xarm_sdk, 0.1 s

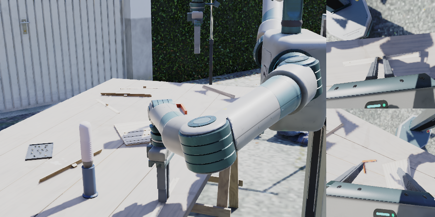R 352 -528 329, 0 0 -100, 0 100 0, 128. L 442 268 16, 0 0 -100, 20 98 0, 17. Base. Camera 340 1356 618, 9 -95 -29, -100 -9 -2
right.set_servo_cartesian([352.4, -528.5, 328.8, 179.9, -0.1, -180.0])
right.set_gripper_position(850)
left.set_servo_cartesian([442.1, 267.9, 15.7, -180.0, 0.1, 168.2])
left.set_gripper_position(112)
base.move(0.0, 0.0, 0.0)

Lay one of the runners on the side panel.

right.set_servo_cartesian([352.4, -528.3, 328.8, 179.9, -0.1, -180.0])
left.set_servo_cartesian([442.9, 267.6, 27.9, -180.0, 0.1, 168.2])
left.set_gripper_position(1)
base.move(0.1, 0.0, 0.0)
